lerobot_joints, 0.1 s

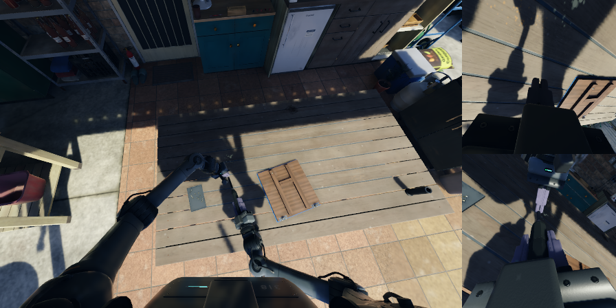R joints -13 22 -74 86 55 1 -24, 273 -34 151, 89 30 -35, 46 -59 67, 29. L joints 29 15 -53 61 -52 -29 121, 438 26 97, 2 -40 -92, 42 -83 37, 2. Torso joints 734. Base. Head 0 69. Camera 216 0 1001, 36 0 -93, 0 -100 0
{"right_j1.pos": -12.5, "right_j2.pos": 22.5, "right_j3.pos": -74.2, "right_j4.pos": 85.7, "right_j5.pos": 54.6, "right_j6.pos": 1.1, "right_j7.pos": -24.5, "right_grip.pos": 31, "left_j1.pos": 28.5, "left_j2.pos": 14.8, "left_j3.pos": -53.4, "left_j4.pos": 60.8, "left_j5.pos": -52.3, "left_j6.pos": -29.3, "left_j7.pos": 120.9, "left_grip.pos": 2, "t1.pos": 733.8, "forward.pos": 0.0, "left.pos": 0.0, "turn_left.pos": 0.0, "pan.pos": 0.1, "tilt.pos": 68.7}

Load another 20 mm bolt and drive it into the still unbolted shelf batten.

{"right_j1.pos": -12.6, "right_j2.pos": 22.4, "right_j3.pos": -74.2, "right_j4.pos": 85.6, "right_j5.pos": 54.7, "right_j6.pos": 1.3, "right_j7.pos": -24.4, "right_grip.pos": 0, "left_j1.pos": 28.5, "left_j2.pos": 14.8, "left_j3.pos": -53.4, "left_j4.pos": 60.9, "left_j5.pos": -52.3, "left_j6.pos": -29.4, "left_j7.pos": 120.9, "left_grip.pos": 0, "t1.pos": 733.9, "forward.pos": 0.0, "left.pos": 0.0, "turn_left.pos": 0.0, "pan.pos": 0.1, "tilt.pos": 68.7}
